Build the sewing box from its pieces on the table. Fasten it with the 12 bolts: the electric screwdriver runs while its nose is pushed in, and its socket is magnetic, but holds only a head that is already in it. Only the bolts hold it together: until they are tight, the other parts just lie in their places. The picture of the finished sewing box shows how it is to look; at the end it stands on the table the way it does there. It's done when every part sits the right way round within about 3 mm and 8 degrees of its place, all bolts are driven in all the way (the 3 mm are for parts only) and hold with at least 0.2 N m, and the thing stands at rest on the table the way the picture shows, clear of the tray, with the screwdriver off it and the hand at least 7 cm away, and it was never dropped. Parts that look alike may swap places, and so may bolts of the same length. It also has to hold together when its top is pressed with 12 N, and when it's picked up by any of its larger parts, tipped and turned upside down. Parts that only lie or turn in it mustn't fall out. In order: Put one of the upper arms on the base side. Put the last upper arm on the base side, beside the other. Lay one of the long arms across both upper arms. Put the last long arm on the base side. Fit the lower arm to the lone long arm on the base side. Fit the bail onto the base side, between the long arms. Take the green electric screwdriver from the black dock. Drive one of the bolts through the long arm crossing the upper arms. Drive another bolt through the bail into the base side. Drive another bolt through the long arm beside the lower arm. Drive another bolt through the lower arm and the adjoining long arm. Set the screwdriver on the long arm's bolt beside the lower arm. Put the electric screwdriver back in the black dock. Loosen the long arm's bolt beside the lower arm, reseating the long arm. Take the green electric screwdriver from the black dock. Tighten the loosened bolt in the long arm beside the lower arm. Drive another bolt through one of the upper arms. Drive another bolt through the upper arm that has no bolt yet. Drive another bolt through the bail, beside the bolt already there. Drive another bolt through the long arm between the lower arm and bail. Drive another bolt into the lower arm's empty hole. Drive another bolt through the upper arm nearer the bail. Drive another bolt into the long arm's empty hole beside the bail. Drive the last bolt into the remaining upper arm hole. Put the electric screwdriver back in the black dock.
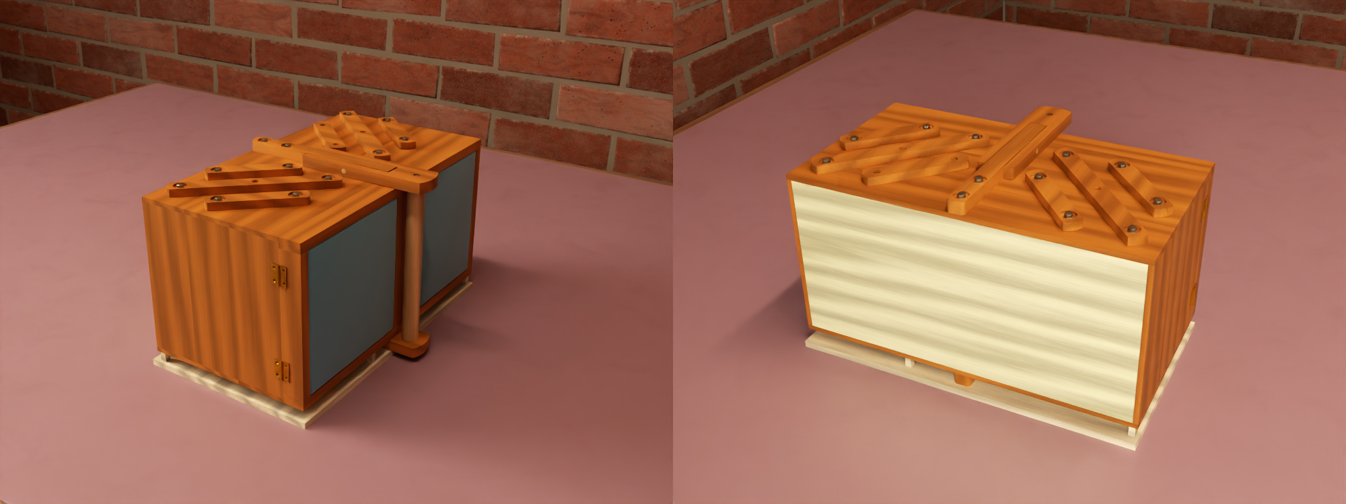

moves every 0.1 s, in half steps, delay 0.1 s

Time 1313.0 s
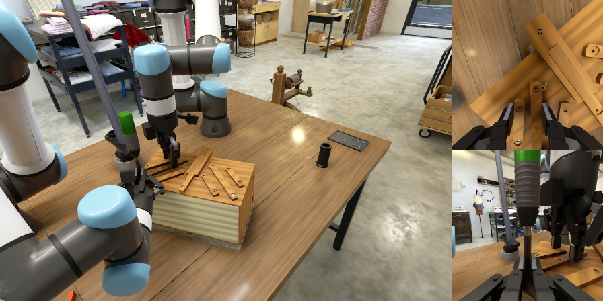C535 R438611380480500598598500520008 L455614397500600500555500417042

hold
L501500499500500500515
L501500499500500500509
hold
hold
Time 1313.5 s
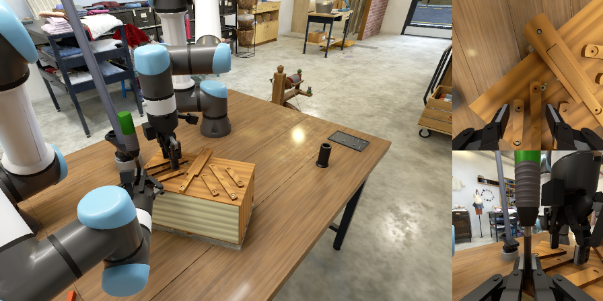C535 R438611380481500598598499519008 L455614397500600500555500417050

hold
hold
hold
hold
hold
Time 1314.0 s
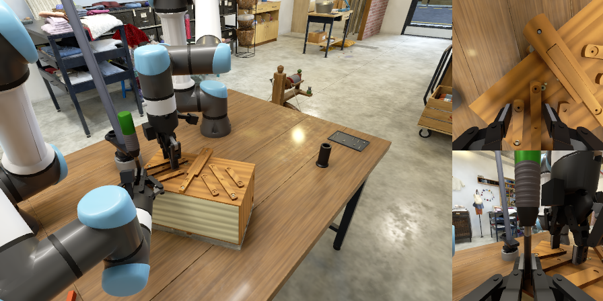C535 R438611380480500598598500520008 L455614397500600500555500417051

hold
hold
hold
hold
hold
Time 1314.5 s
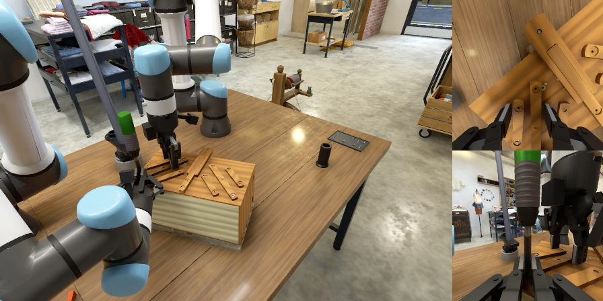C535 R438611380480500598598500520008 L455614397500600500555500417051

hold
hold
hold
hold
hold
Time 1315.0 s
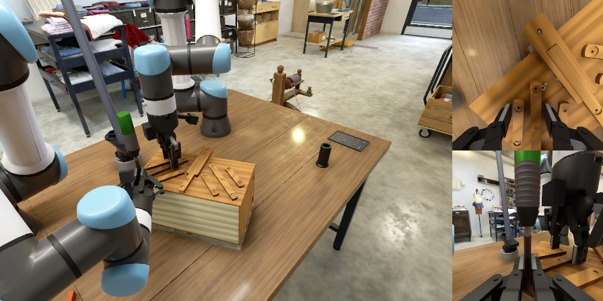C535 R438611380480500598598500520008 L455614397500600500555500417051

hold
hold
hold
hold
hold
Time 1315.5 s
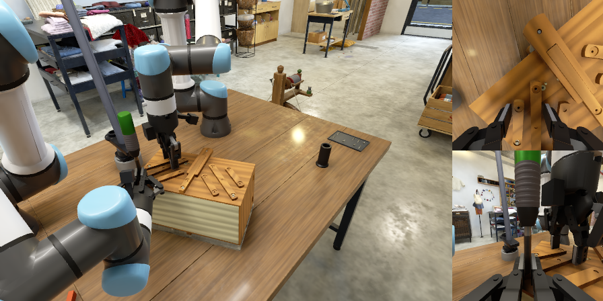C535 R438611380480500598598500520008 L455614397500600500555500417051

hold
hold
hold
hold
hold
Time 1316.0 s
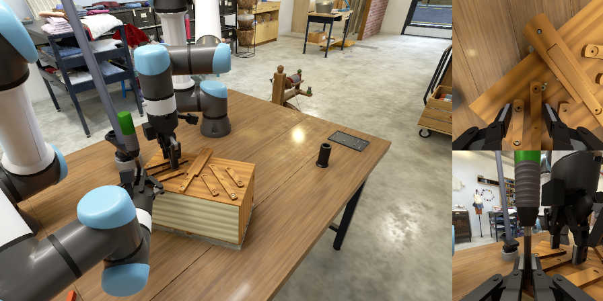C535 R438611380480500598598500520008 L455614397500600500555500417051

hold
hold
hold
hold
hold
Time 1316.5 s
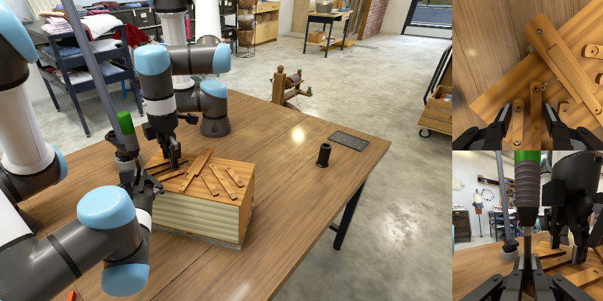C535 R438611380480500598598500520008 L455614397500600500555500417051

hold
hold
hold
hold
hold
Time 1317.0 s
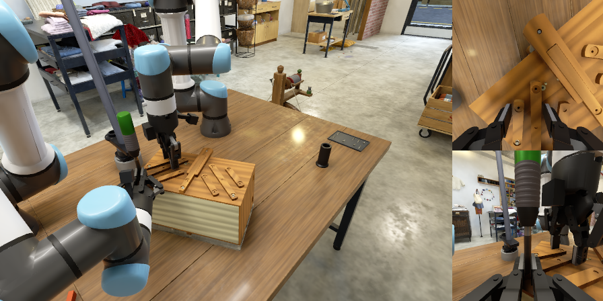C535 R438611380481500598598499519008 L455614397500600500555500417051

hold
hold
hold
hold
hold
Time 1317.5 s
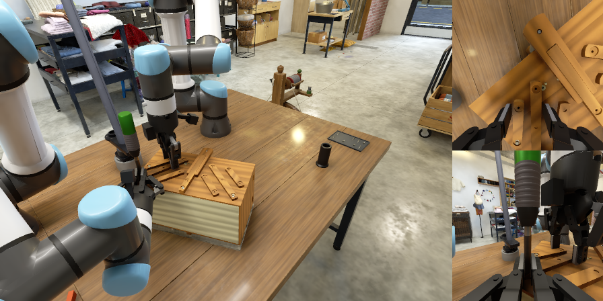C535 R438611380480500598598499520008 L455614397500600500555500417051

hold
hold
hold
hold
hold
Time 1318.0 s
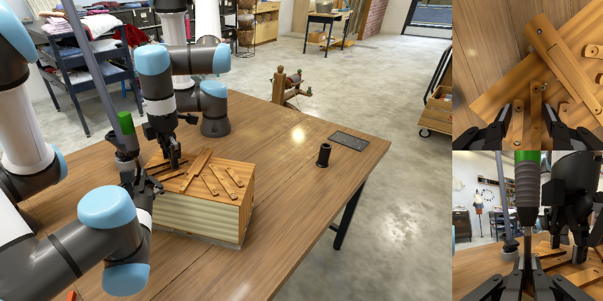C535 R438611380480500598598500520008 L455614397500600500555500417051

hold
hold
hold
hold
hold
hold
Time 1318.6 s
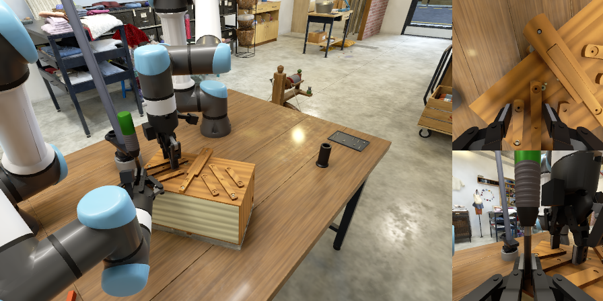C535 R438611380481500598598499519008 L455614397500600500555500417051

hold
hold
hold
hold
hold
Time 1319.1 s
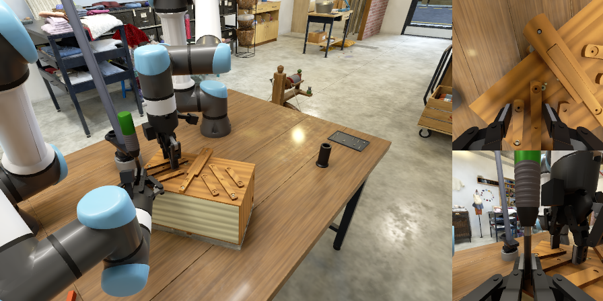C535 R438611380480500598598501520008 L455614397500600500555500417051

hold
hold
hold
hold
hold
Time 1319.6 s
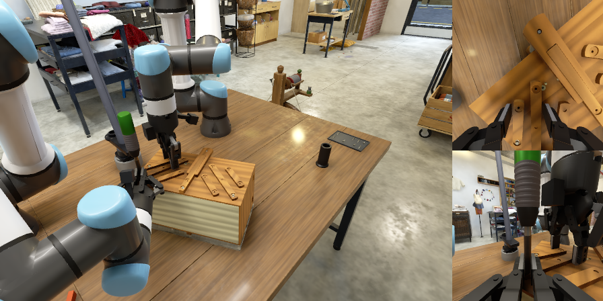C535 R438611380480500598598500520008 L455614397500600500555500417051

hold
hold
hold
hold
hold
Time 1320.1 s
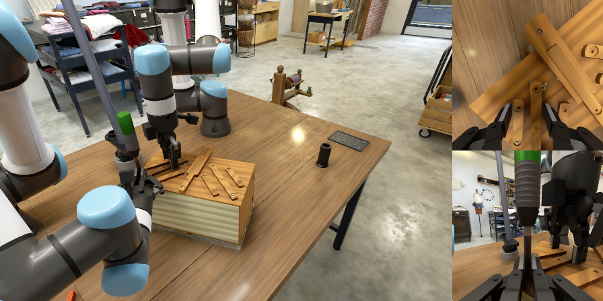C535 R438611380481500598598499519008 L455614397500600500555500417051

hold
hold
hold
hold
hold
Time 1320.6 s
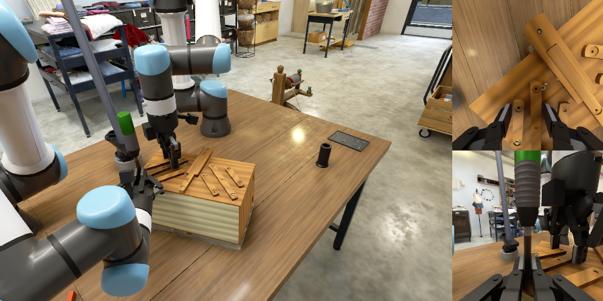C535 R438611380480500598598500520008 L455614397500600500555500417051

hold
hold
hold
hold
hold
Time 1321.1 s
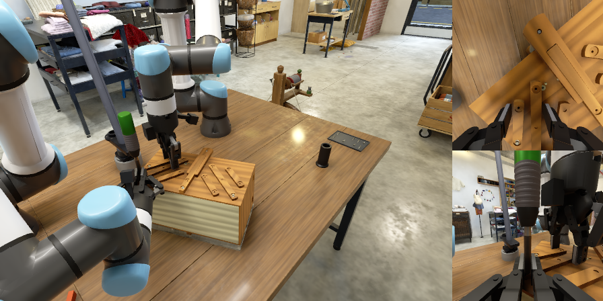C535 R438611380480500598598500520008 L455614397500600500555500417051

hold
hold
hold
hold
hold
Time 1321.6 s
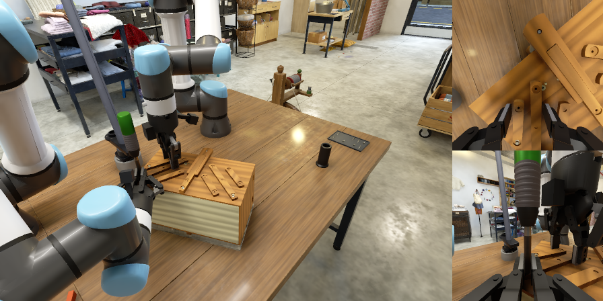C535 R438611380481500598598499519009 L455614397500600500555500417051

hold
hold
hold
hold
hold
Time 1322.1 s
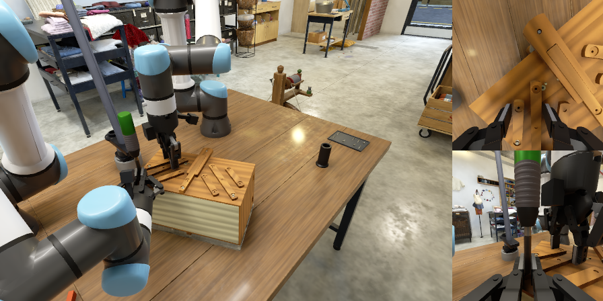C535 R438611380480500598598500520009 L455614397500600500555500417051

hold
hold
hold
hold
hold
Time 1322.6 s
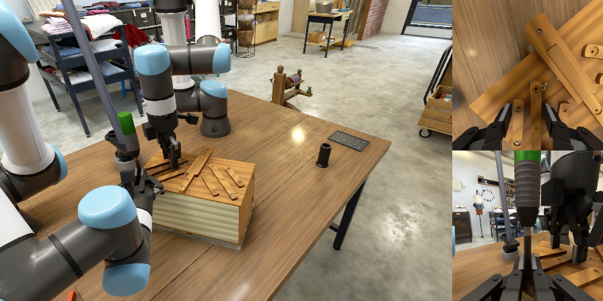C535 R438611380480500598598500520008 L455614397500600500555500417051

L500498500
L500494500
L503488500
L504484502500500500491
L508486500500498500500
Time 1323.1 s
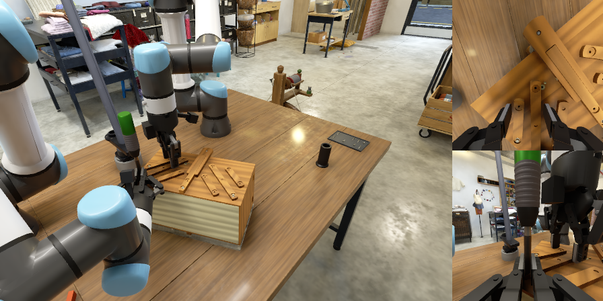C535 R438611380480500598598500520008 L455612397500600500555500417051

L514492501500498500485
L521496502500498500500
L525496504500498500491
L523496504
L517496503500498500500
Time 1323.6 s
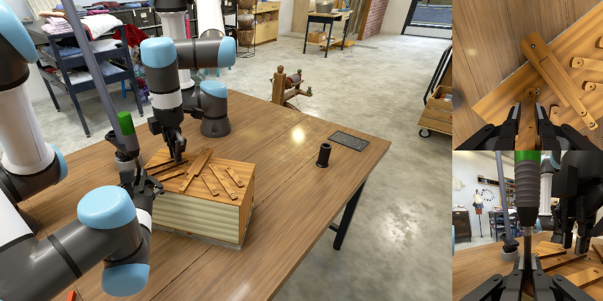C535 R438611380481500598598499519008 L460610397500600499557500418022

L510498502
hold
L500500500
hold
hold
hold
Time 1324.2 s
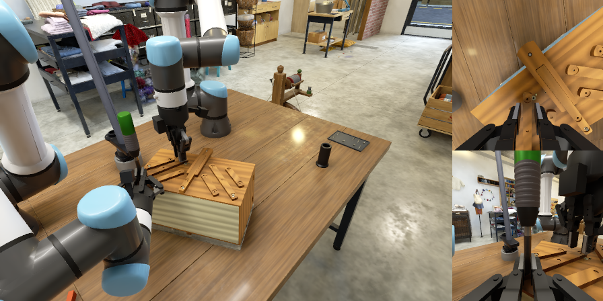C535 R438611380480500598598500520008 L462609398500600499557500418022

hold
hold
hold
hold
hold
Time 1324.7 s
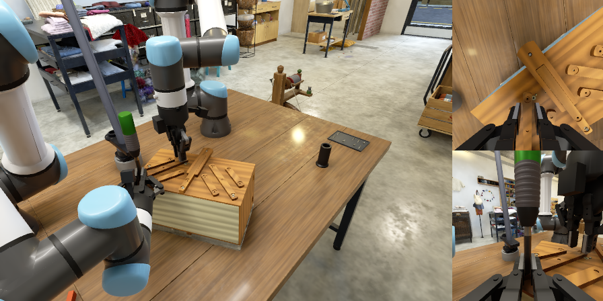C535 R438611380480500598598501520008 L462609398500600499557500418022

hold
hold
hold
hold
hold
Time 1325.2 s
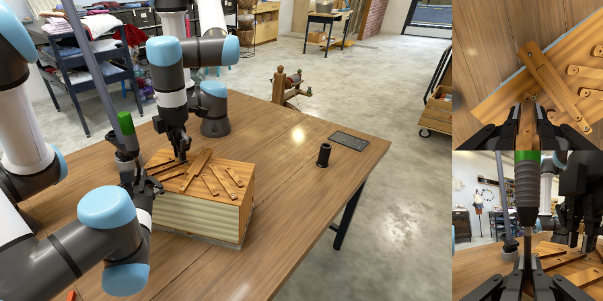C535 R438611380480500598598500520008 L462609398500600499557500418022

hold
hold
hold
hold
hold
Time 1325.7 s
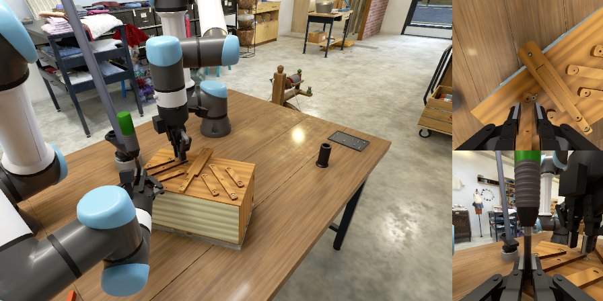C535 R438611380481500598598500519008 L462609398500600499557500418022

hold
hold
hold
hold
hold
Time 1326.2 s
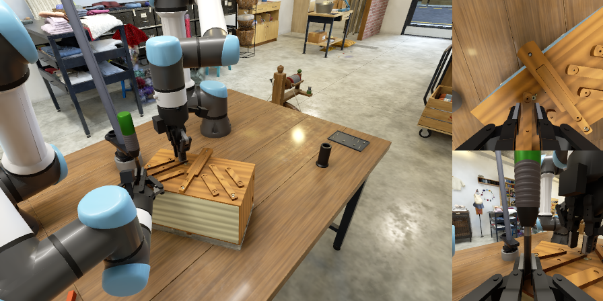C535 R438611380480500598598500520008 L462609398500600499557500418022

hold
hold
hold
hold
hold
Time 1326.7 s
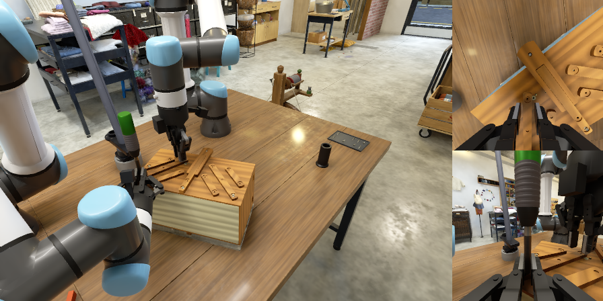C535 R438611380480500598598500520008 L462609398500600499557500418022

hold
hold
hold
hold
hold
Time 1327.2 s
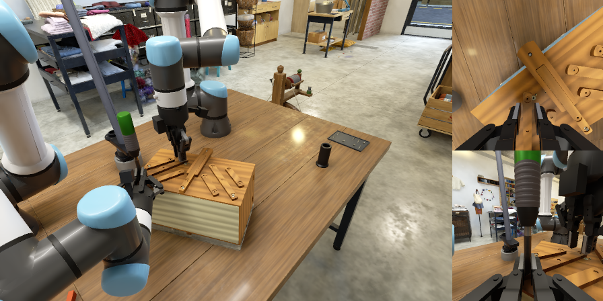C535 R438611380480500598598500520008 L462609398500600499557500418022

hold
hold
hold
hold
hold
